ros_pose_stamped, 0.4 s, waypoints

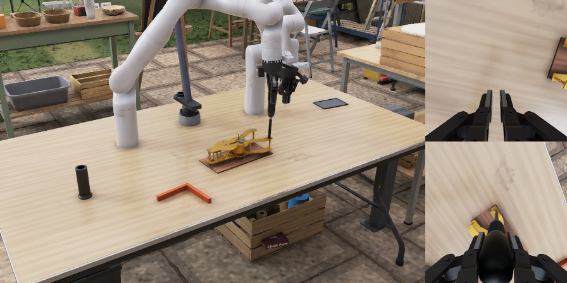R 452 118 248, 4 4 -100, 86 -50 2, 33. L 338 286 171, 0 0 -100, 20 -98 0, 11. Camera 1775 -952 876, -77 47 -44, 52 85 -1
right_pose: {position: {x: 0.4516, y: 0.1180, z: 0.2479}, orientation: {x: -0.866, y: -0.499, z: -0.028, w: 0.006}}
right_gripper: {position: 0.0334}
left_pose: {position: {x: 0.3376, y: 0.2864, z: 0.1710}, orientation: {x: 0.995, y: 0.100, z: 0.001, w: 0.002}}
left_gripper: {position: 0.0110}

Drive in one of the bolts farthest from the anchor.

right_pose: {position: {x: 0.4504, y: 0.1189, z: 0.2384}, orientation: {x: -0.866, y: -0.499, z: -0.025, w: 0.018}}
right_gripper: {position: 0.0243}
left_pose: {position: {x: 0.3376, y: 0.2859, z: 0.1708}, orientation: {x: 0.995, y: 0.100, z: 0.001, w: 0.002}}
